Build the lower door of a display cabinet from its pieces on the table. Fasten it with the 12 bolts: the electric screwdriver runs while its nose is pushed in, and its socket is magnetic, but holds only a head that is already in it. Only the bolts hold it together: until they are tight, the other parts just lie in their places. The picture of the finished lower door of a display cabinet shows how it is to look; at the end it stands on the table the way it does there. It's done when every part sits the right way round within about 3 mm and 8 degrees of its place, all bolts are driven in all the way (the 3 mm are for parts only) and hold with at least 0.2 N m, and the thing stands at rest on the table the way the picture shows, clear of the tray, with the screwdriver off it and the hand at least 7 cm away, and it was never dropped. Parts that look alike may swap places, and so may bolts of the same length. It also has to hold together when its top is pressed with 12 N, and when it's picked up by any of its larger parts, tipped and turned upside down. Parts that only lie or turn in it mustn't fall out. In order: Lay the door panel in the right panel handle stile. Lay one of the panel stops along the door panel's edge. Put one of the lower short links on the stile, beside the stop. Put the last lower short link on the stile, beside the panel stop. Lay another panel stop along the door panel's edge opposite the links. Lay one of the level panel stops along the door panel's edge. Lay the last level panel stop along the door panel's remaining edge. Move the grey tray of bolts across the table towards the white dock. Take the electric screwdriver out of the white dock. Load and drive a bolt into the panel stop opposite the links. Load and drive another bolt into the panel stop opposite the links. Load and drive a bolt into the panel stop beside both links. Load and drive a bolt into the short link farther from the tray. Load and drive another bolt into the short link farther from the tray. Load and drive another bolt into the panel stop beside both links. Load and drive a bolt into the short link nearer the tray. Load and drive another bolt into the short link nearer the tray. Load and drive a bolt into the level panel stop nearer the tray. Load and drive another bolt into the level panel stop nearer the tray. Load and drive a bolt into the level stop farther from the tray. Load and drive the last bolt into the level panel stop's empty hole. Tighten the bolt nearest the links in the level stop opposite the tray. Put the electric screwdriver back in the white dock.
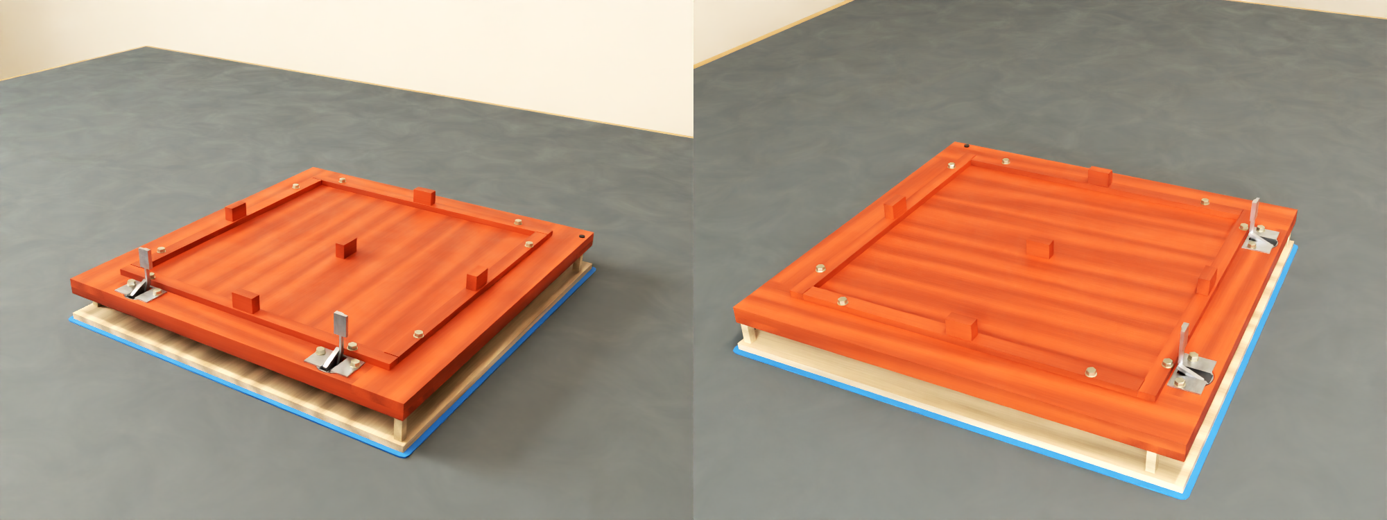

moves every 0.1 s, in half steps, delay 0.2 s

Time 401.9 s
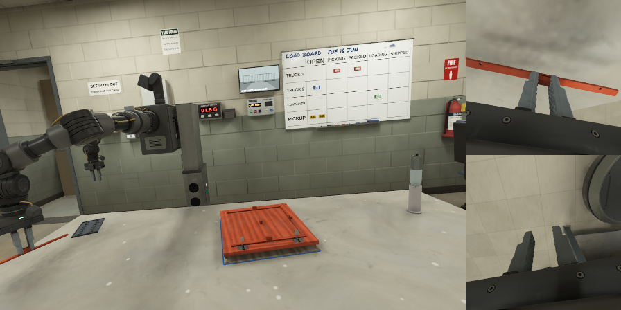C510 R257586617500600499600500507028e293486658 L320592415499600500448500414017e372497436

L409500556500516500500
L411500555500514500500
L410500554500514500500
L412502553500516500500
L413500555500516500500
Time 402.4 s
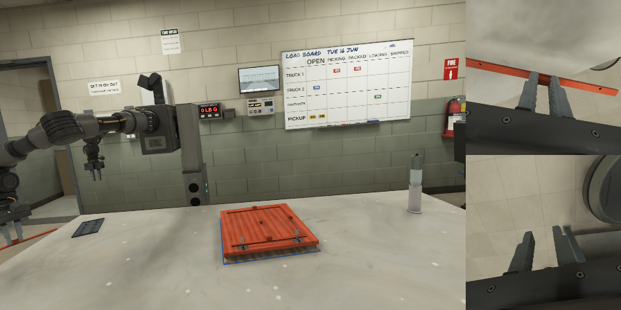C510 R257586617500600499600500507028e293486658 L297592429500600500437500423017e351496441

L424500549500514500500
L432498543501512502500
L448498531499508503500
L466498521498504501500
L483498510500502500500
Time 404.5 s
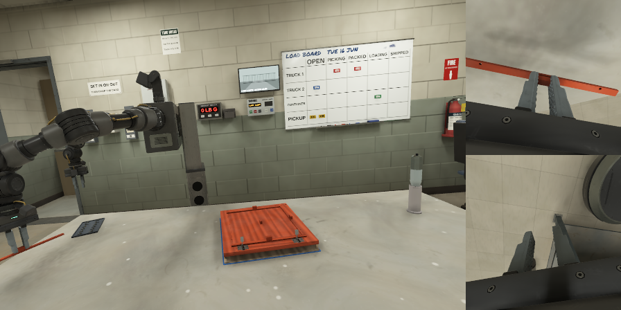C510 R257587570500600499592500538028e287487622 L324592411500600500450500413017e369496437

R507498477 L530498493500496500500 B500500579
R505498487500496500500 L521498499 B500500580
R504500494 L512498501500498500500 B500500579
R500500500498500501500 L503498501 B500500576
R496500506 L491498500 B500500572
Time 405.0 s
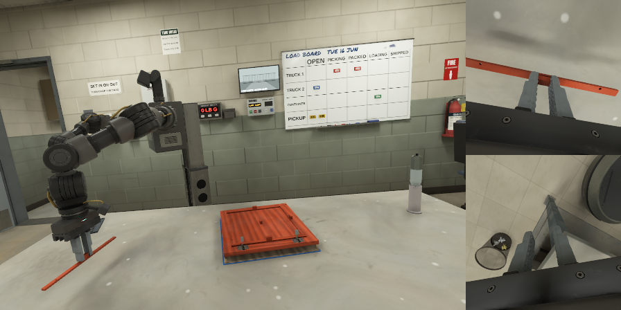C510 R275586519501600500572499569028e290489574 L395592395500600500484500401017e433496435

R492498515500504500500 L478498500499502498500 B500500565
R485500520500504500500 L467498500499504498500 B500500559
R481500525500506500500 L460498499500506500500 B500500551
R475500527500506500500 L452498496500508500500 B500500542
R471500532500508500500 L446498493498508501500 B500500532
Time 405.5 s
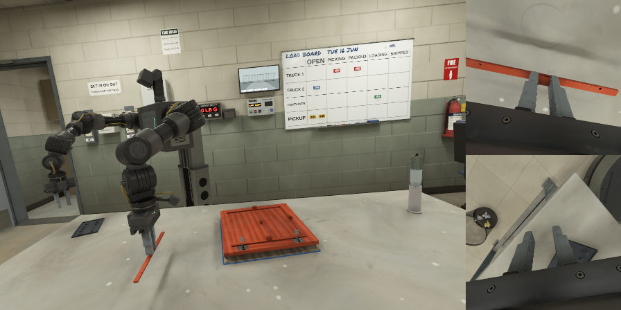C510 R294587494501600500557500582028e294488550 L437592397500600500506500400017e465497445

R468500535500508500500 L438498492498510501500 B500500521
R465500539500510500500 L433498490499510498500 B500500511
R465500539500510500500 L431498491499510498500
R467500533499508498500 L439498493500508500500
R478500524499506498500 L460500495500506500500
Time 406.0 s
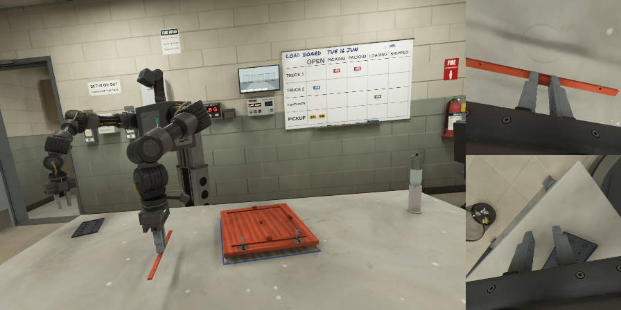C510 R293586495500600500557500582028e287486549 L436592397500600500504500400017e464498446

R489498514500504500500 L479500497
hold
hold
hold
hold
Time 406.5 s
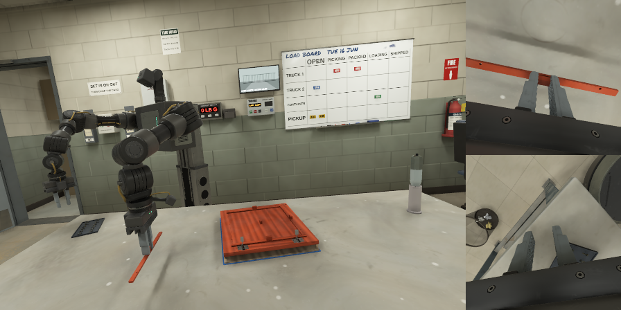C510 R290586498501600500560500580028e283486552 L430592396500600500502500400017e458498445

hold
hold
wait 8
L501498502500502500500
L507498506500512500500
L517496512500526500500
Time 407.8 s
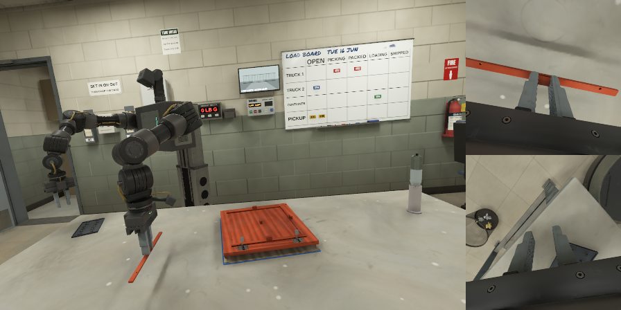C510 R290586499501600500560500580028e283486552 L429592396500600500501500400017e459498445

L529496519500542500500
L541494525500558500500
L551490533500576500500
L561488540500590500500
L565488544500596500500
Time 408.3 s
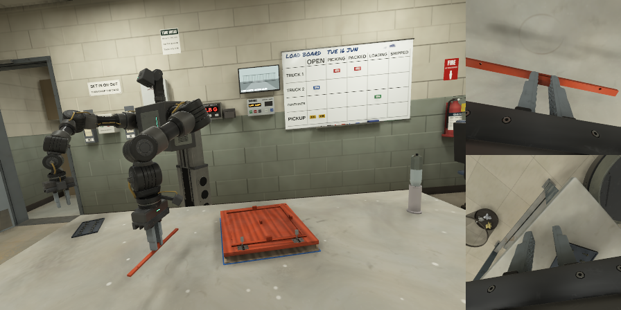C510 R290586498501600500560500580028e283486552 L436591401500600499467499406017e466496446

L564488547503596501500
L564490547502596499500
L564492547500598500500
L563492543500596500500
L563492545500596500500
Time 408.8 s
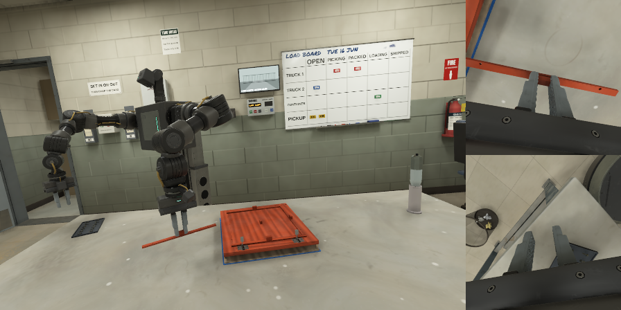C510 R290586498501600500560500580028e283486552 L454588414500600499404499473017e489493457

L565492544500598500500
L565492544502600499500
L563492543502596499500
L563492543500596500500
L563494545500598500500
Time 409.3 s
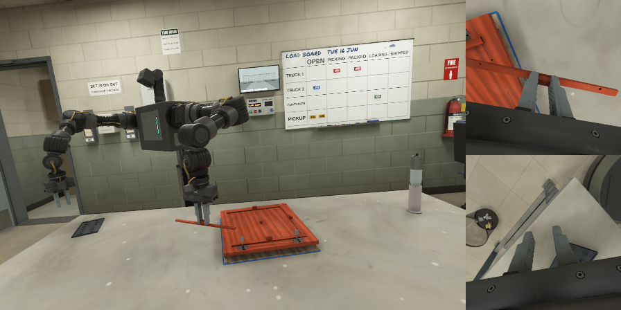C510 R290586499501600500560500580028e283486552 L469586424500600500413500549017e503494467

L560496542500592500500
L555502536502582499500
L541508527502566499500
L529516519500548500500
L519518511500530500500
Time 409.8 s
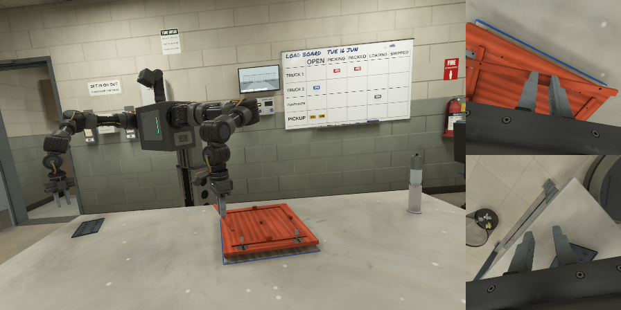C510 R290586499501600500560500580028e283486552 L485586435500600500479500598017e516496481

L509518505500514500500
L501514502
hold
hold
hold
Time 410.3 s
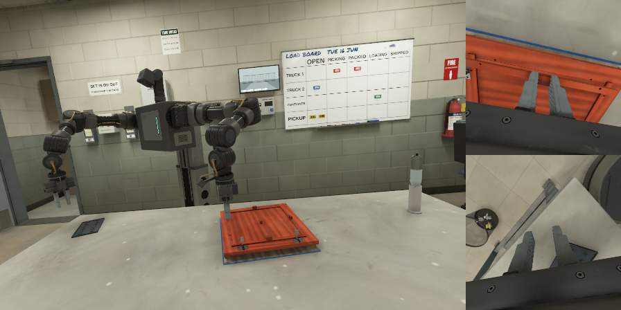C510 R290586498501600500560500580028e283486552 L488590436500600500492500600017e517496483

hold
L500500500
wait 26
L501504502
L504512503497500499500
L505518502496500500500
L506522504
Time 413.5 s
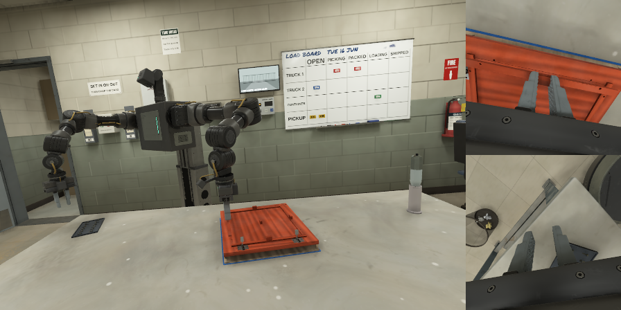C510 R290586499501600500560500580028e283486552 L488590436500600500492500600017e517496483

L504520505496498502500
L504518503
L503512501497500499500
L500510500
L498506501
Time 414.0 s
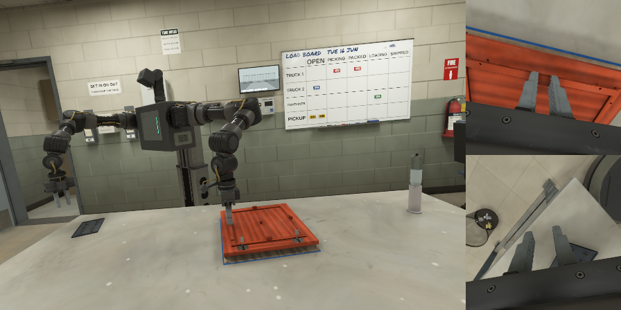C510 R290586499501600500560500580028e283486552 L489596437500600497491503600017e518496484

L499502503
L502500504
L502498504
hold
L499500503
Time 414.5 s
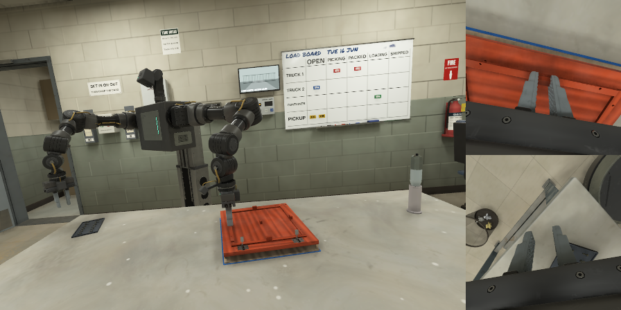C510 R290586499501600500560500580028e283486552 L489597437500600497492503600017e518496483

L498502501503500501500
L500504500
L501504502503500501500
L499502503503500501500
L498502501
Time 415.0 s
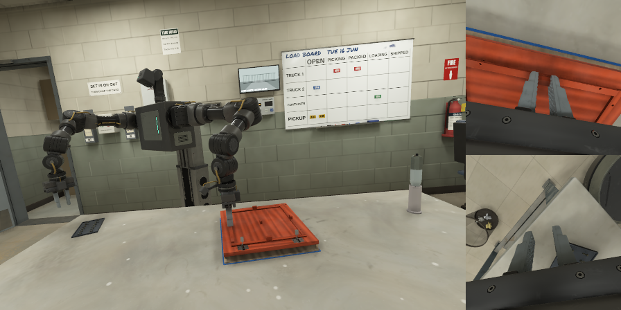C510 R290586498501600500560500580028e283486552 L489597438500600498491502600017e517496483

L499502503504500500500
hold
L500500500
L502500499
hold
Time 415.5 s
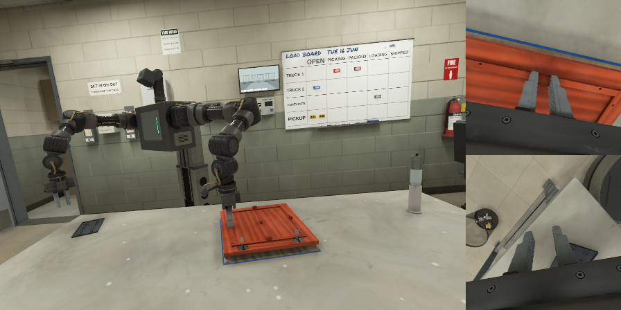C510 R290586498501600500560500580028e283486552 L489598438499600500492499600017e516496481

L499502498
hold
L500500500
hold
hold
hold
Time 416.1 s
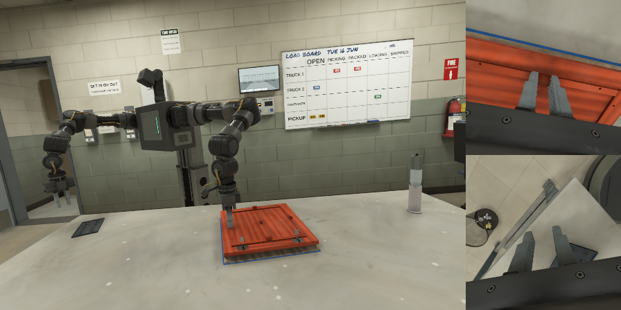C510 R290586498501600500560500580028e283486552 L489598437499600500492500600017e516496481

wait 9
L500500500500500500515
L500500500500500500511
hold
hold
hold
hold
L498498501
L498494501
L500486500
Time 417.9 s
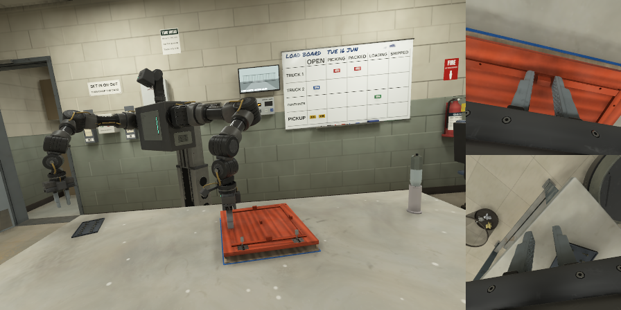C510 R290586499501600500560500580028e283486552 L489598437499600500492499600028e516496481

L501476502
L500466500
L500458500
L500458500
L501466502
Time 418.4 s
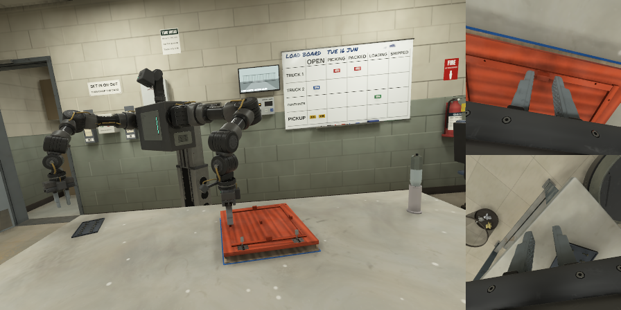C510 R290586498501600500560500580028e283486552 L489594437499600500492500600028e517495483

L500476500
hold
hold
L498500501
hold
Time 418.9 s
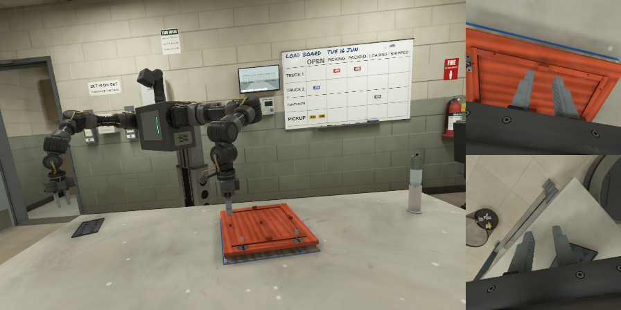C510 R290586499501600500560500580028e283486552 L489586437499600500492500600028e519495485

hold
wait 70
R500492500 L500492500
R500480500 L500480500e501482502
R500464500e500462500 L501464502e501462502
R501450502 L501450502e500446500
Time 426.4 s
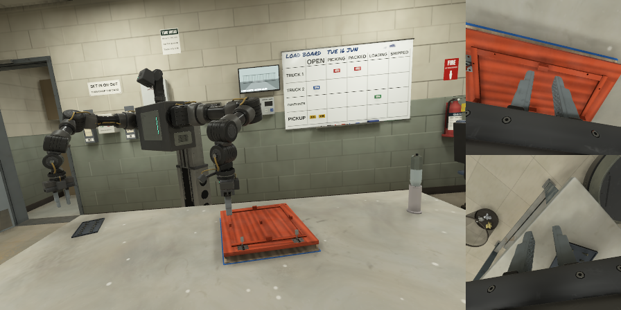C510 R290585498501600500560500580028e283485552 L489585437499600500492500600028e519495485

R499442503e500440500 L501440502e500438500
R499436503e500436500 L498436501e500434500
R498434501e499434498 L498434501e500434500
R500436500e499436498 L500436500e500436500
R500444500e498444496 L500442500e500442500
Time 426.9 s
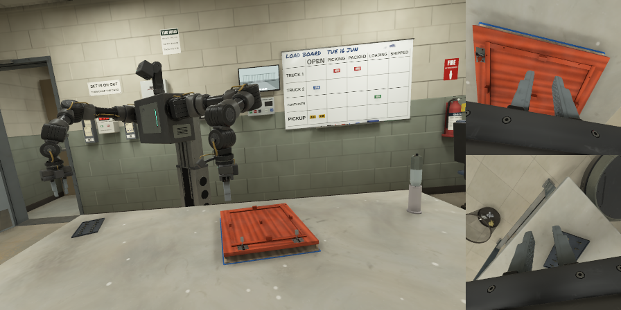C510 R290569499500600500560500580028e284469553 L489569437499600500492500600028e519478485

R500454500 L500454500e500452500
R500468500 L500468500
R500482500 L500484500e500484500
L500494500
hold
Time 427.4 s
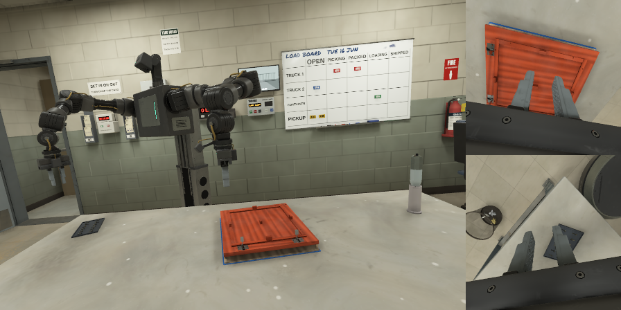C510 R290559499501600500560500580028e284459553 L489559437499600500492500600028e519468485

hold
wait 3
R500498500 L500498500
R500490500 L500490500e500490500
R500476500 L500476500e500476500
R500466500 L501466502e500466500
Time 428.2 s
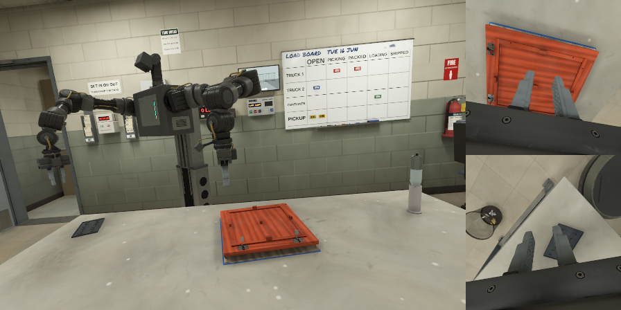C510 R290559499501600500560500580028e284458553 L489558437499600501492499600028e519467485

R499470503 L499470503e500470500
R499484503 L498482501
hold
hold
hold
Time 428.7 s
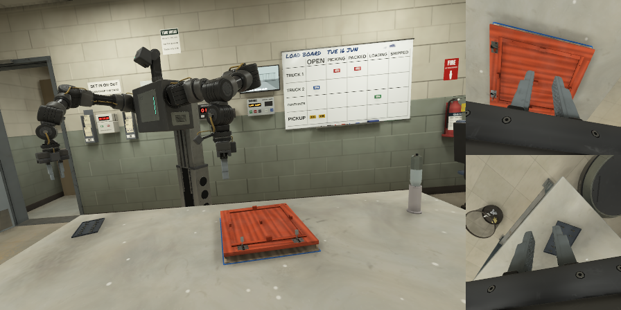C510 R290553499500600500560500580028e284452553 L489552438499600500492500600028e519461485

hold
hold
hold
hold
L500500500
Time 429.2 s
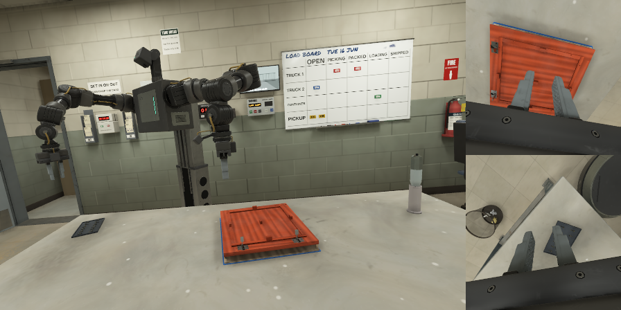C510 R290553499501600500560500580028e284452553 L489552437499600500492499600028e519461485

hold
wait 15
L500500500500500500506
R499500507 L493500503
R500500518 L483504506500504500511
R497500537 L463506511500508500500
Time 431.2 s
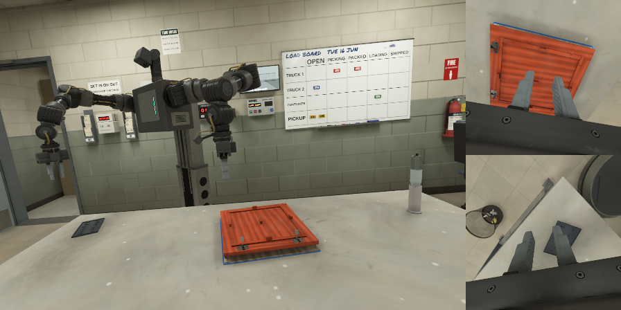C510 R290553499501600500560500580028e284452553 L489552437499600501492499600028e519461485

R495500555 L445510515500512500517
R491502575 L424514521500518500500
R491504588 L411516527499522498518
R491504602 L399518530500524500500
R493502607 L396518527500524500506
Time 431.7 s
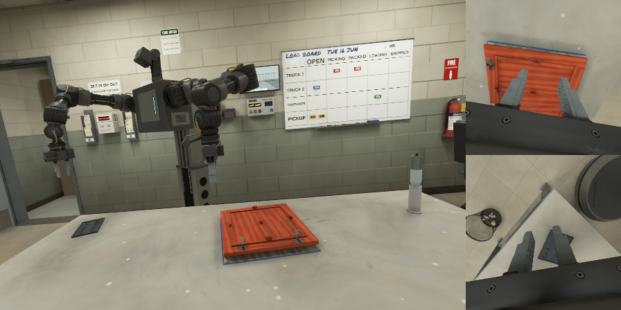C510 R288553514500600499560500580028e273450564 L473556442500600500504500600049e514463479

R492502605 L395516526500524500500
R492502604 L396516523500524500505
R491502602e457506578 L398518524500524500500
R493502601503500501500 L400520527500524500506
R494504594e466514574 L398520528500524500500
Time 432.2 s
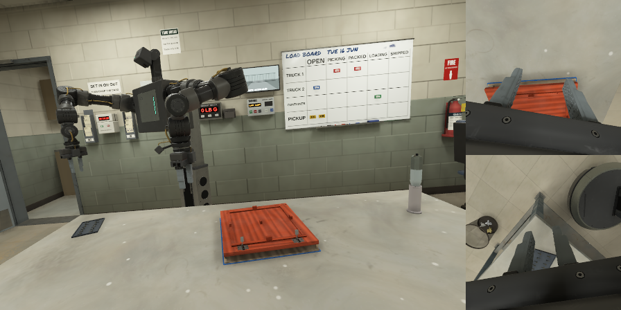C510 R286554539500600499560501580028e262448580 L449560447500600500524500597060e503468467

R495502578e470526572 L397518526501524502505e411526447
R496502557 L394518528501526502500
R496504539 L397518531500524500506e394510453
R499502521e493506519 L396520532500524500500e384504456
R499502507500500500500 L397522529500524500505e378498463
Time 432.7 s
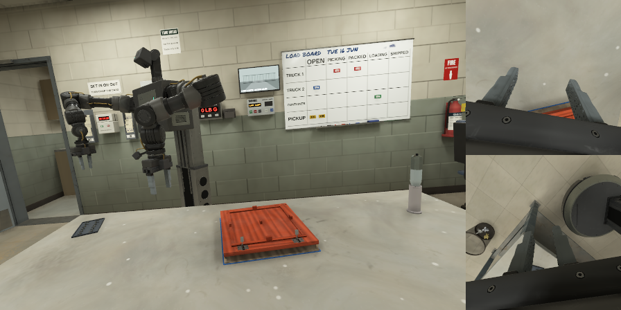C510 R285554559500600500560500580028e254452598 L422565455500600500545500589077e481475453

R501502502 L398524528500526500500
L398520528498524501506
L397522531500524500500e385520490
L395518530501524502506e383510496
L396518527501524502500
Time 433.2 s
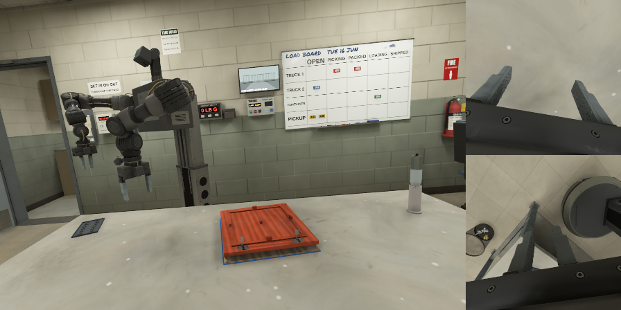C510 R285555560500600500560500580028e253453601 L393571463500600500565500576088e444479444

L397518526498524501505
L397518526498524501500e392510520
L400518527500524500506
L397518531500526500500
L396520534500524500505
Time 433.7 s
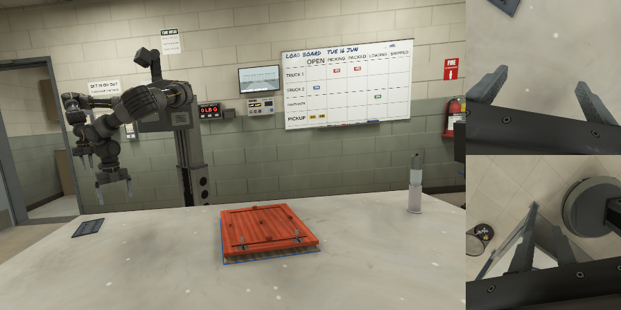C510 R285554560500600500560500580028e253453601 L369576469500600500578500562105e421481446

L396520532499524503500
L397520531499524503500
L406522527498522501500
L417526522498520501500
L434528516501516502500
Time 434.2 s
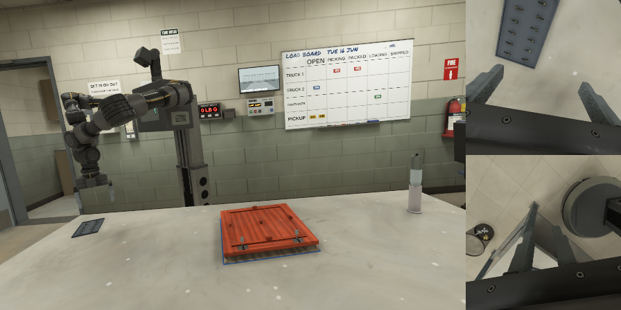C510 R285555560500600500560500580028e253453601 L342581477500600500590500544110e395485456

L451528510501512502500
L473522504
L489516501
L498510501
L502504499
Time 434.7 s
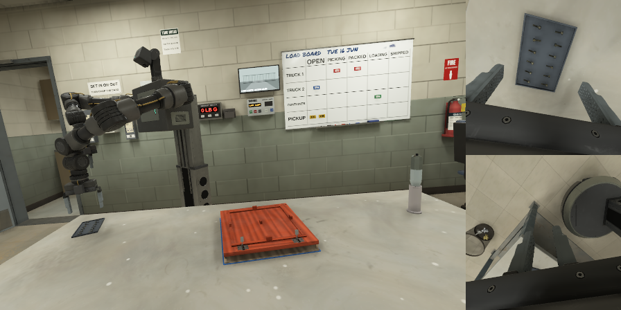C510 R285555560500600500560500580028e253453601 L328588480500600500594500534110e380489468

hold
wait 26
L500502500
L500508500
L499518503
L500530504
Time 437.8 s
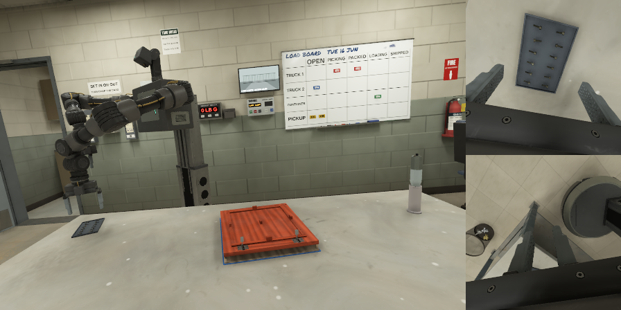C510 R285555560500600500560500580028e253453601 L329589480500600500594500534110e380489468

L500540504
L496546502
L496546502
L498542501
L501536502
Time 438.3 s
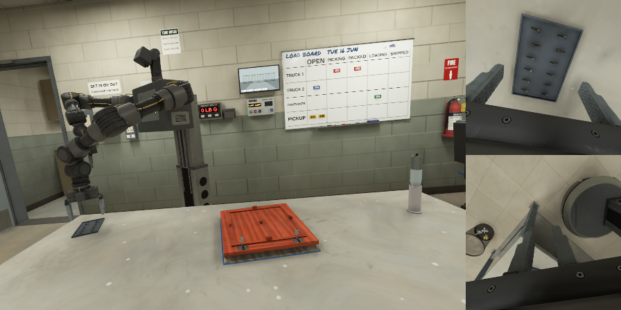C510 R285554560500600500560500580028e253453601 L328598481500600500594500534110e378496473

L500530500
L502524499
L500520500
L501514502
L501510502
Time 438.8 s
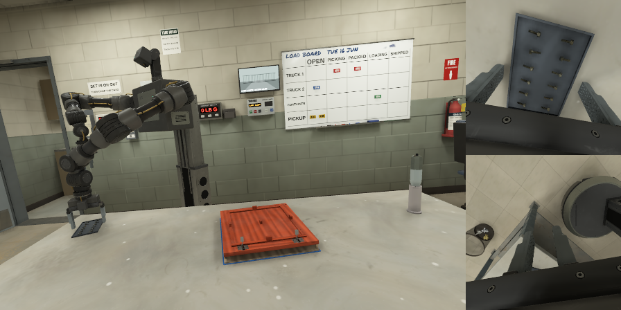C510 R285554560500600500560500580028e253453601 L328606481500600500594500534110e378501476

hold
L500502500
L500500500500500500460
L500500500500500500460
L500500500500500500460
hold
